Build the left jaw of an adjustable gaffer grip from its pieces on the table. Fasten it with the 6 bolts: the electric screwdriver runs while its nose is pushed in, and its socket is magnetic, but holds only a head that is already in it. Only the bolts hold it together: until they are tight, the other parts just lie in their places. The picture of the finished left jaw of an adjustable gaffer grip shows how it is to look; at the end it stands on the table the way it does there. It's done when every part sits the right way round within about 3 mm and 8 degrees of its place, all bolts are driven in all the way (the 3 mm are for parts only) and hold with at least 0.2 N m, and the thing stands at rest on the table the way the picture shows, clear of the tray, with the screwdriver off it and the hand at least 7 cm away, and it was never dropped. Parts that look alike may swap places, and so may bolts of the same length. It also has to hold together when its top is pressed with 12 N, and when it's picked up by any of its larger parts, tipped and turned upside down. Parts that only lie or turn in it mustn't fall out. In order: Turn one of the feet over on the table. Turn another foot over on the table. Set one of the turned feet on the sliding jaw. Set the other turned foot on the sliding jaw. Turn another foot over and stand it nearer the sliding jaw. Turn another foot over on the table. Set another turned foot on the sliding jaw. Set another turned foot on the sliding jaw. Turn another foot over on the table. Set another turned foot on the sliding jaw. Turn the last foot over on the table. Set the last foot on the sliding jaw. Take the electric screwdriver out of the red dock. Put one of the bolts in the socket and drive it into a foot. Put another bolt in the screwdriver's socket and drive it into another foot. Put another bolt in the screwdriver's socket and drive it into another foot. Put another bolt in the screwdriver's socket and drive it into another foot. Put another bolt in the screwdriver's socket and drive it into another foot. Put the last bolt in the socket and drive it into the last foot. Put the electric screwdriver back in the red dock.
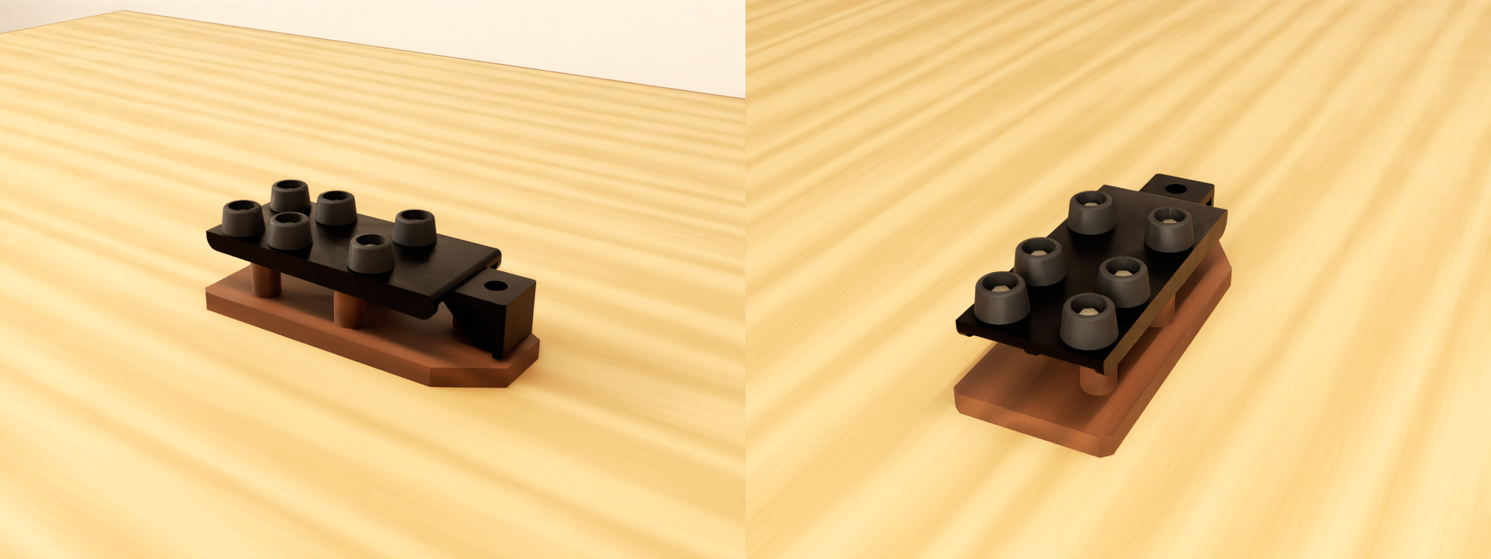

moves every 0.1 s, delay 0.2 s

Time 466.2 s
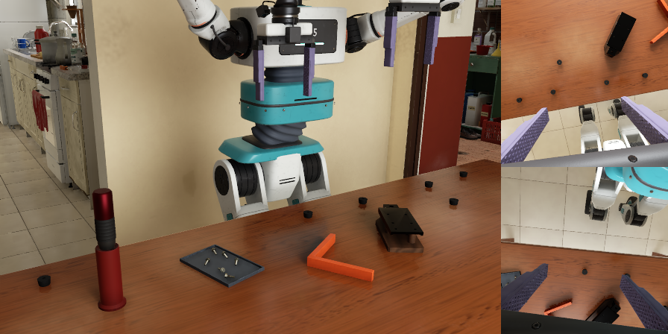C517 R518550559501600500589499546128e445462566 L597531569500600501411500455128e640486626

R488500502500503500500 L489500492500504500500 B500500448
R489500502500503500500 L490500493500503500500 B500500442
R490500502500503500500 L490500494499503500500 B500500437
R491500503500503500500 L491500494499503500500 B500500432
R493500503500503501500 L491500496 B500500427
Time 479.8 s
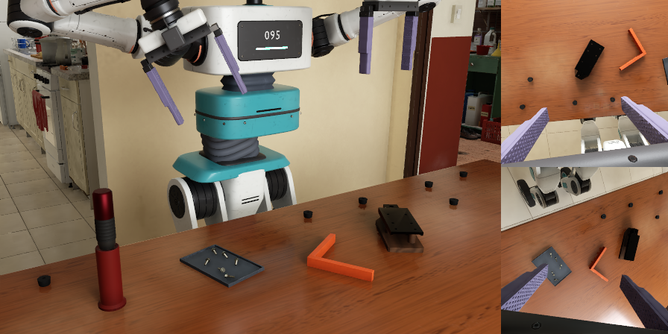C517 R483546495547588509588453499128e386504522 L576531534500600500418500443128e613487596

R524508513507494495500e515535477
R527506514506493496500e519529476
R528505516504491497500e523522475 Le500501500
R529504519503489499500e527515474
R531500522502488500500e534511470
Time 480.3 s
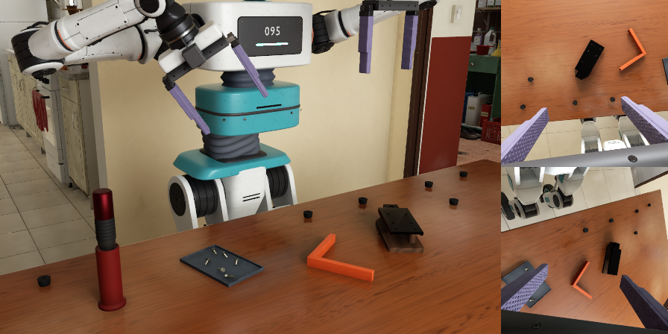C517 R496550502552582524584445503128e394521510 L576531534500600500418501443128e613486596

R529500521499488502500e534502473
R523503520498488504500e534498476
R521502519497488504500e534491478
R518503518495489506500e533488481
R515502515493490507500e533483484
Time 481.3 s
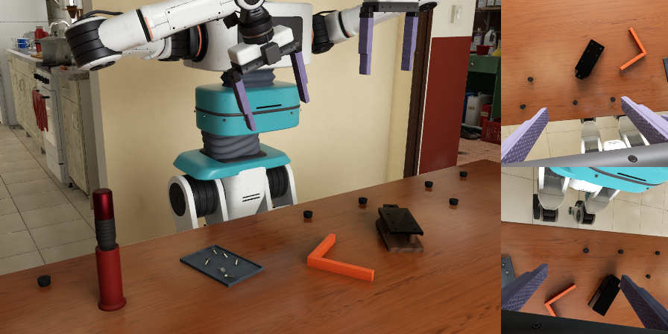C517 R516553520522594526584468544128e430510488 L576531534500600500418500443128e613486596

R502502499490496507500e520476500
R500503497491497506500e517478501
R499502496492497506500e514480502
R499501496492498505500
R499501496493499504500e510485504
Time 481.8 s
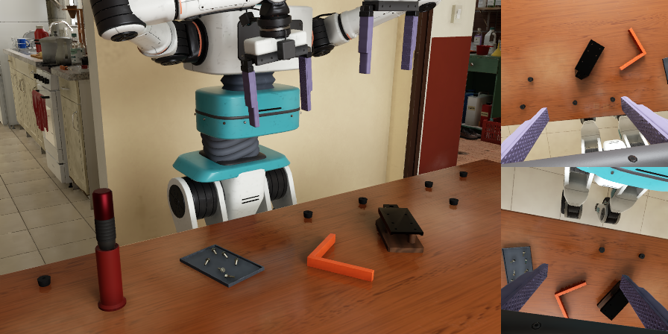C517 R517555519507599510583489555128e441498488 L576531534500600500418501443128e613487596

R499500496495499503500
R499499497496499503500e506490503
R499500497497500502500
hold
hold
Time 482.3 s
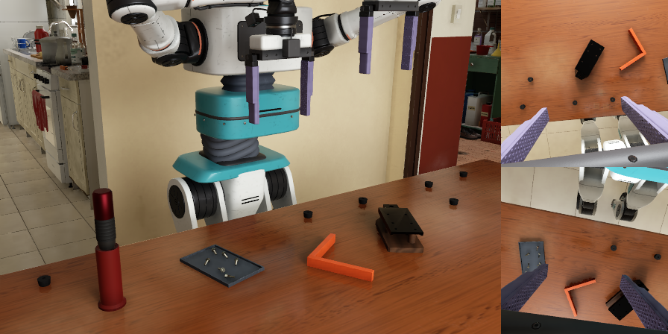C517 R516555517501600501583499556128e446492489 L576531534500600501418501443128e613487596

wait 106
R500500500500500500460 L500500500500500500460
R502506503502505501460 L504504504500497500460e503496508
R504513506504513503460 L510509510500493500460e507494517
R507522510507522504460 L518515517500487500500
R511528513510529504460 L524521524500482501500
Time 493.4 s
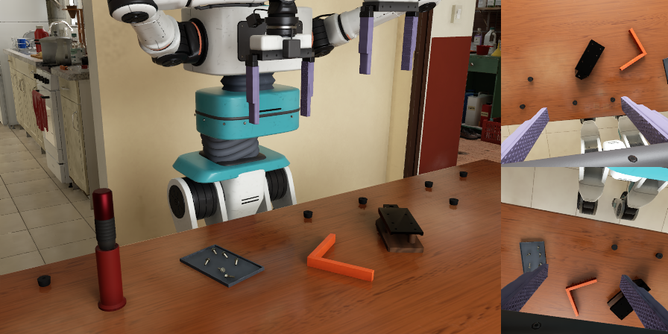C517 R517557518499600503586499551107e448492489 L577533536501600500420501441128e614486600

R512532514511531503460 L528525528500479501460
R511532514512532501469 L531526530501478502460e516515539
R511532514512532499500e492519496 L532526531503477504460
R511532514512532498500 L531526531504477505460
R511532515512532497500 L531527530503477506471
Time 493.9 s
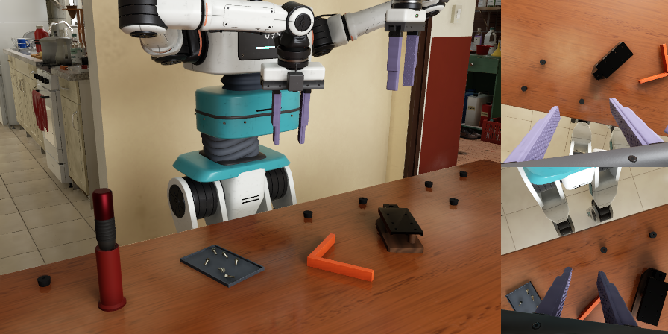C517 R523573525501597523600499498045e450502486 L592545550498600501446499416084e623494619

R511532514512533496500 L530528531503477507500
R511532514510533494500 L530527531502477508500
R511532513509532493500e478519501 L530526530502478508500
R511531513509531492500 L529525529501479508500
R511529512508530491500 L527524527500479507500
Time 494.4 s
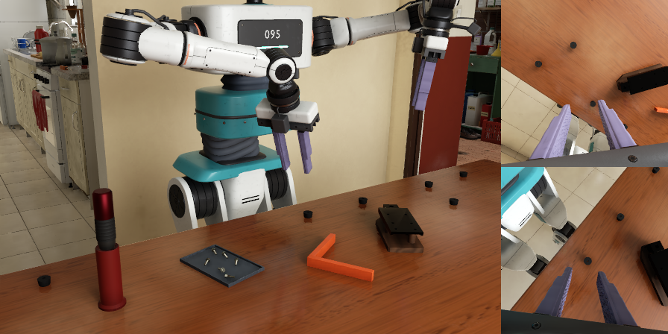C517 R529591533527590535580500440045e440514486 L609560566483599502488500401044e626506642

R510527512506528490500 L526523525500480507500
R509526512504526491500e485545508 L526522525499481507500
R508524510504522492500 L526522524498481506500
R505519505502515494500 L527524526498480506500
R503514502500507497500 L528526528497478507500
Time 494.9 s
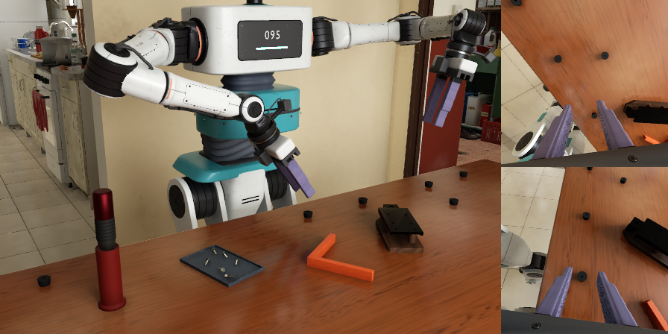C517 R534607539557579524539500408045e432534489 L624573581470595491527500404044e622514660

R502507500 L529526529496478507500
L530526530496478506500
L530526529496478506500
L530525529495477506500
L530525530494477505500
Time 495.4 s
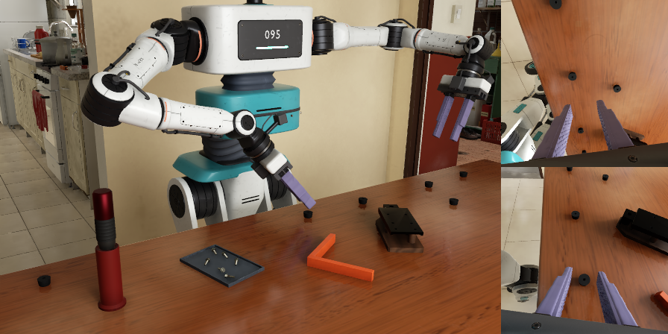C517 R535612540562576519530500404045e431540491 L640587597465589471563500423044e615518674

L530526531493478504500
L531526530493477503500e493504508
L530526529493477503500
L528524526493480503500
L524521522495483501500
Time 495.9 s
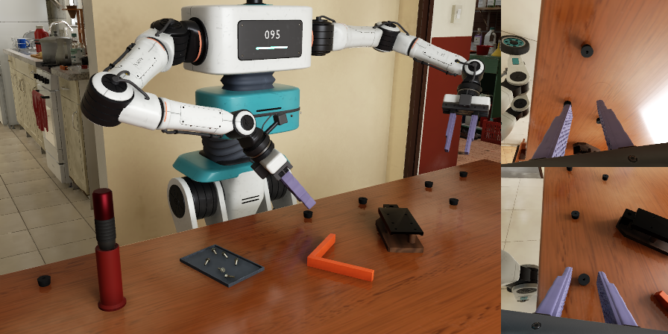C517 R535612540562576519530500405045e431540491 L657602613474581447590500457044e611519679

L515518513497489500500
L506514506
hold
L500502500
L500500500
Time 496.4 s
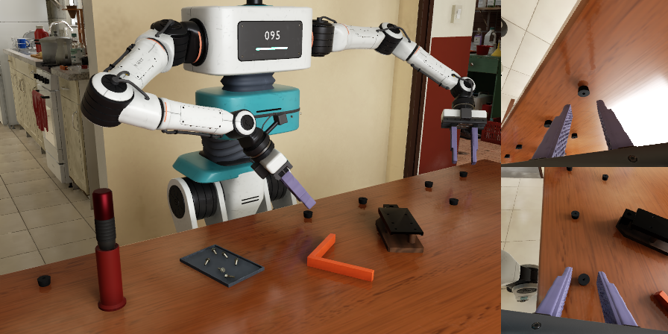C517 R535612540562576519530499404045e431540491 L666611621484576437597500476044e613520676

hold
hold
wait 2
L500500500500499500500
hold
hold
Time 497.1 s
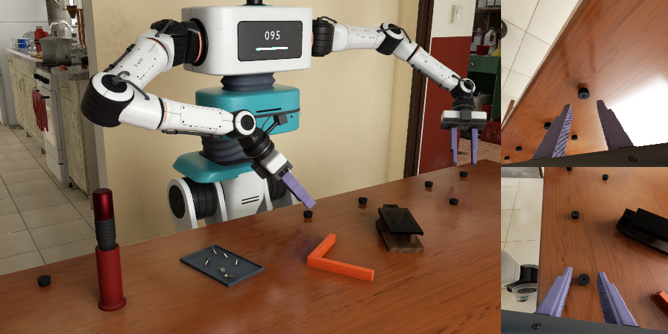C517 R535612540562576519530500405045e431540491 L666611621485576437597500476044e613520676

hold
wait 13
L500503500
L500508499
L501511499
L501512499
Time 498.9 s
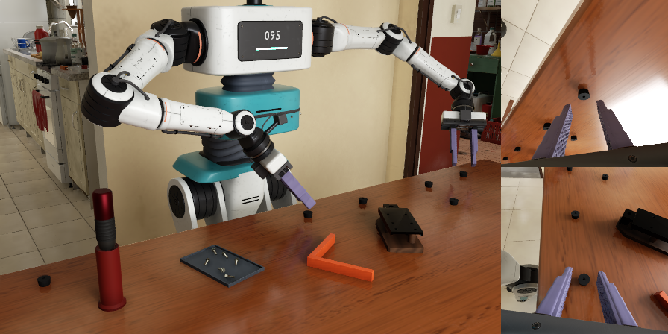C517 R535612540562576519530500405045e431540491 L666613621485576437597500477044e614520675

L500512500
L500511500
L500508500
hold
L500501500
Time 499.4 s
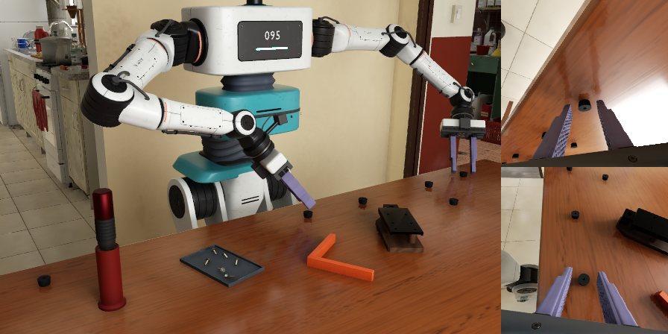C517 R535612540562576519530500405045e431540491 L666619621485576437597500477044e617521670

L500501501500500500494
hold
L500500500
hold
L500499499500500500494
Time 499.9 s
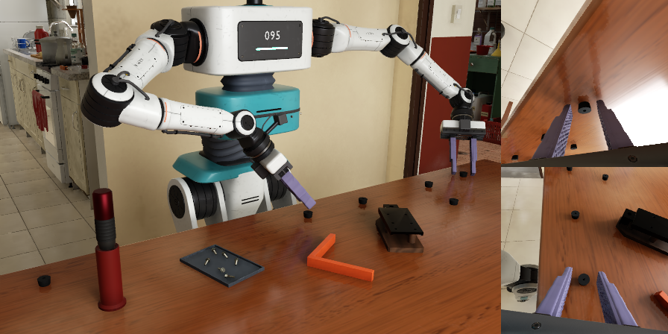C517 R535612540562576519530500405045e431540491 L666619621485576437597500477038e617521670

L500500500
L500500500500500500494
hold
L500500500500500500494
hold
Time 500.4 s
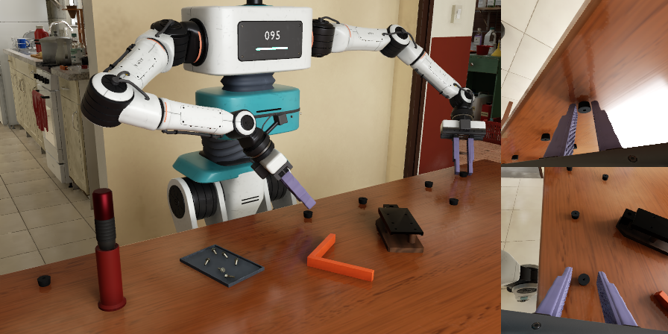C517 R535612540562576519530500405045e431540491 L666619621485576437597500477026e617521670

L500500500500500500494
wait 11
L500500500501500500500
L499498500505500499500
L499495500511500498500
L499496500517500496500e491492513
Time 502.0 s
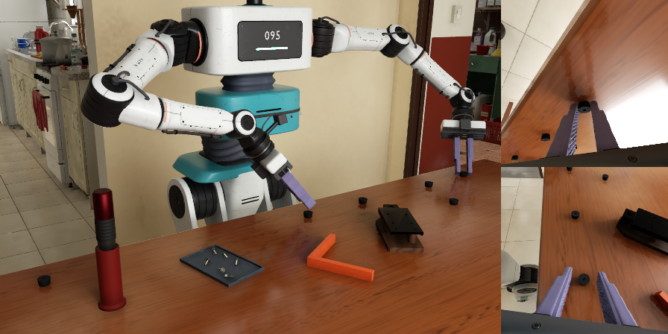C517 R535612540562576519530500405045e431540491 L666619621485578440597501477022e616521672

Re498502502 L500498500522500495500
L501500500525501494500
L501501502529501493500
L501501502532500493500
L502501502534499492500
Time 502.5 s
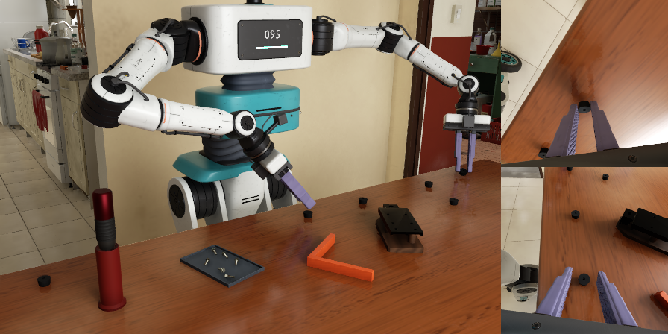C517 R535612540562576519530499405045e430541492 L666618621494597477597501476022e614519675

L502501502534500492500e520510462
L501500502534500492500
L501500503534500492500e519516447
L501499502531500493500
L499501501526500494500
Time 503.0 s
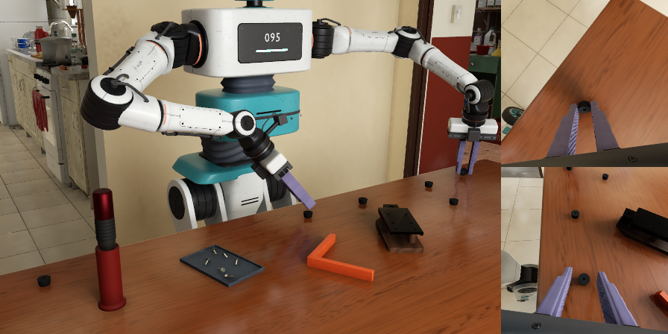C517 R535612540562576519530499404045e430541491 L666617621509592538597500477022e624523653

L500503500517500496500
L500505500508500498514
L499504501503500499512
hold
hold
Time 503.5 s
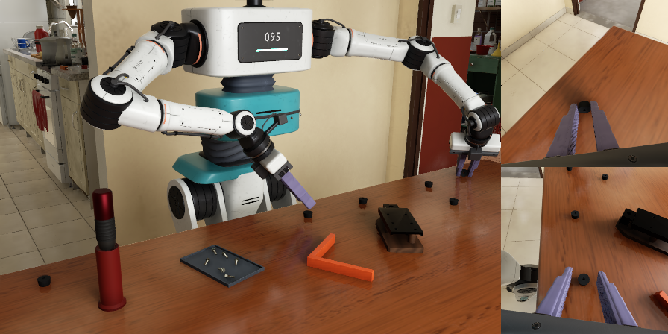C517 R535612540562576519530499404045e430541491 L666619621515577562597500477022e627529637

L500501500
hold
hold
hold
hold
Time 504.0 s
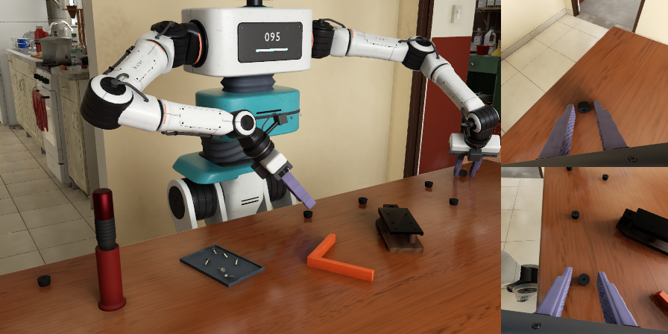C517 R535612540562576519530500405045e430541491 L666619621515577562597500477034e627529637

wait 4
L500500500497500501500
L500500500490500502500
L500500500482500504500
L500500501474500506500
L499500500470500508500
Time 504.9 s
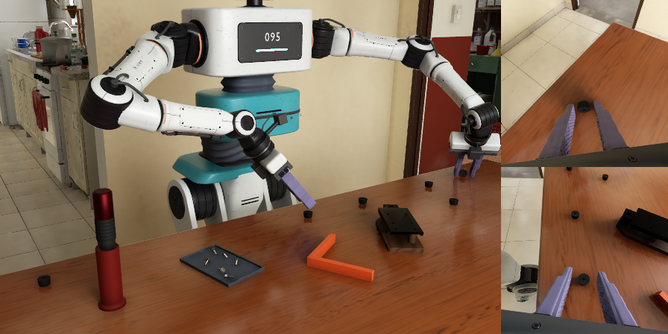C517 R535612540562576519530500405045e430541491 L666619621513583554597500477034e626526645

L499500500468500508500
L499500499467500508500
L499499500467500508500
L500498500468500507500
L501499500470499507500
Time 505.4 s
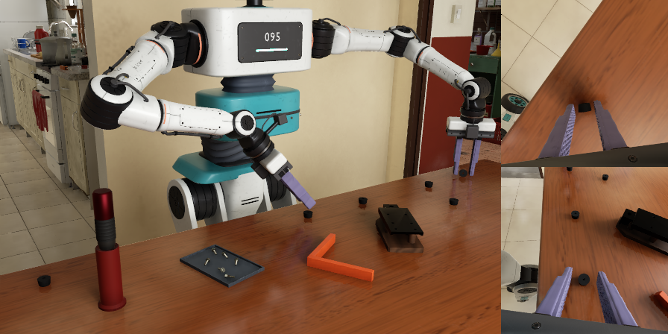C517 R535612540562576519530500405045e430541491 L666619621499600499597501477034e616520671

L501499500472499507500
L500500500474500506500
L500499499476500505500
L500498499478500505500
L501498499481500504500
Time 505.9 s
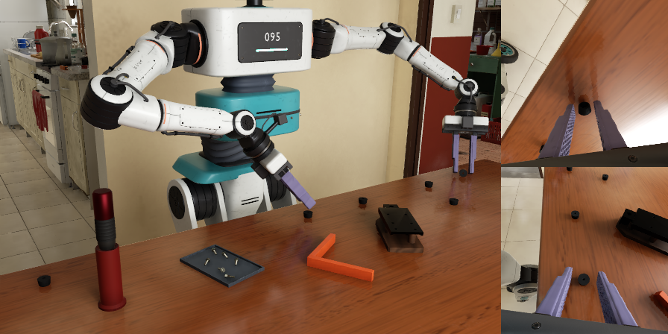C517 R535612540562576519530499405045e430541491 L666619622487585449597501477034e614520674

L501498498486500502500
L501498498493500501500
L500499499498500500500
hold
L500500500
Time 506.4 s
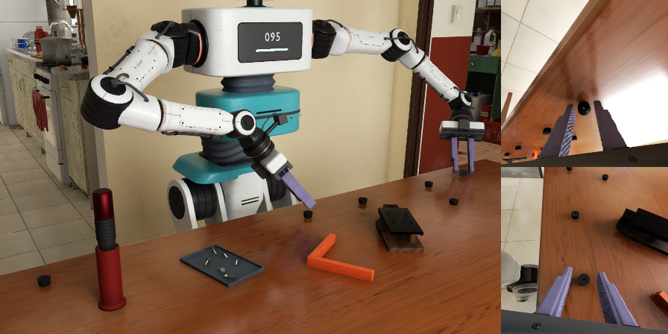C517 R535612540562576519530499404045e430541491 L666618622483569430597500477034e618525668

hold
hold
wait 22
L500501500500501500500
L499503499500502500494
L499503499500502500500
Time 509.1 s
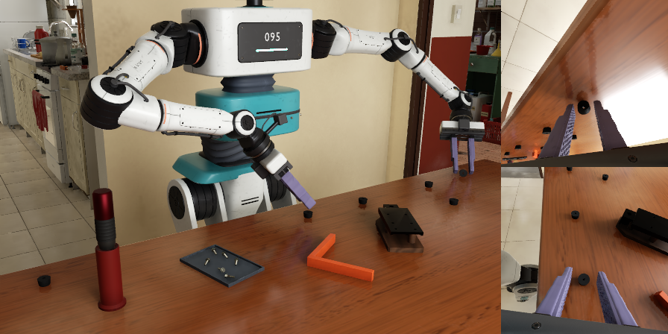C517 R535612540562576519530499405045e430541491 L666618621483569430597500476034e618525668

hold
hold
L500501500500500500494
hold
L500500500500500500494
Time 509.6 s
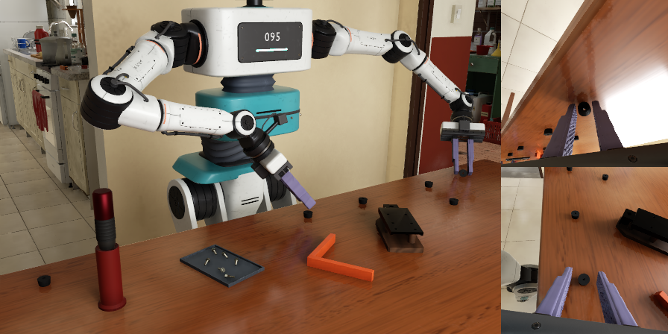C517 R535612540562576519530500405045e430541491 L666619621482569430597500474023e619526666

hold
L500500500500500500494
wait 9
L500499500502500500500
L500496500507500499500
L499495500512500497500
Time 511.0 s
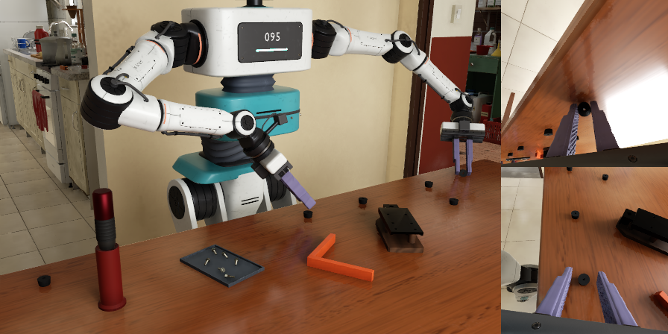C517 R535612540562576519530500405045e430541491 L666619621481570431597501474022e618525667

L499498501518500495500
L500500501521500494500
L501500501524501494500
L501501501528501493500
L501501502530500492500
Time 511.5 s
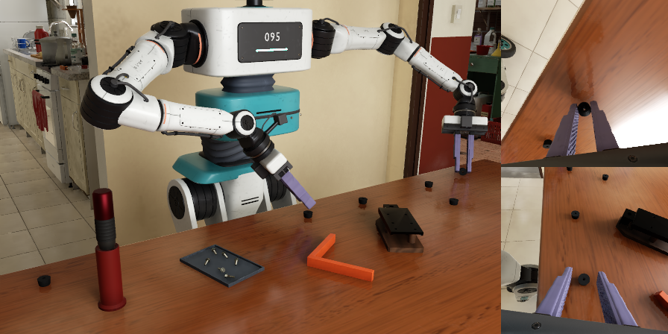C517 R535612540562576519530500405045e430541491 L666618621488590459597501474022e613519676

L501501502532500492500
L501502502533500492500
L502502502533500491500
L502501503532499491500e518517461
L501500503529499492500
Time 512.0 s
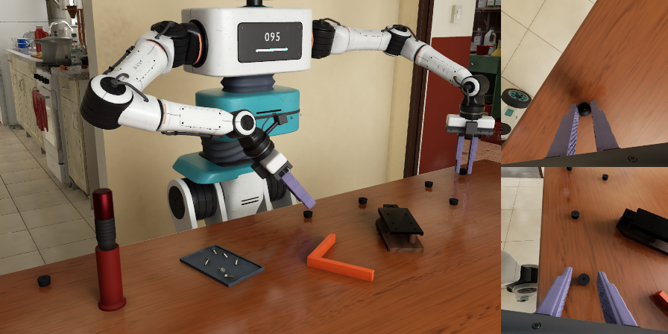C517 R535612540562576519530499404045e430541491 L666618621504599516596501474022e620522664

L501500502523500494500
L500503501514500496500
L499505501506500498515
L500503500502500500512
L500502500
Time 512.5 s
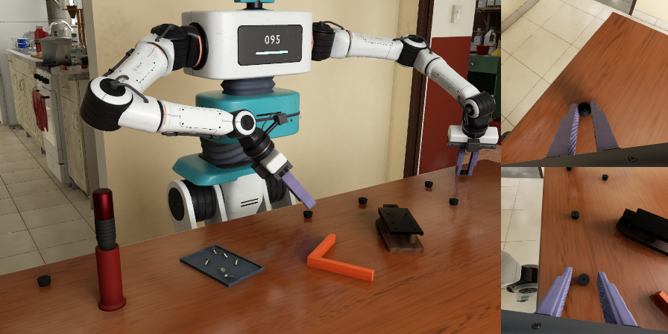C517 R535612540562576519530499405045e430542491 L666619622513586549597500475022e625528649

hold
hold
hold
hold
hold
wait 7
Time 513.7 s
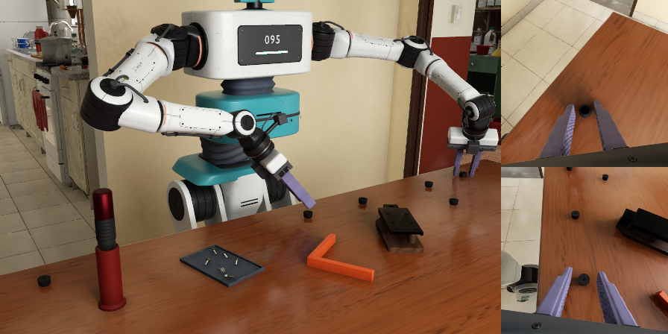C517 R535612540562576519530500405045e430542491 L666620622513586549597500475034e625529648

hold
L500500500496500501510
L500499499488500503500
L499500499480500505500
L499500500473500507500
L499500500472500508500
L500499499477500506500
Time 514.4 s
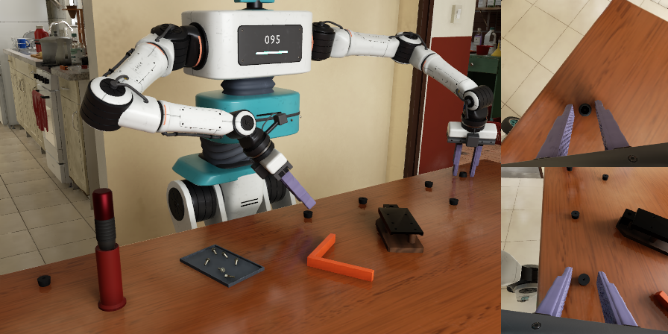C517 R535612540562576519530500405045e430542491 L666620622506597524597500474044e621525662

L501499498484500503500
hold
hold
hold
hold
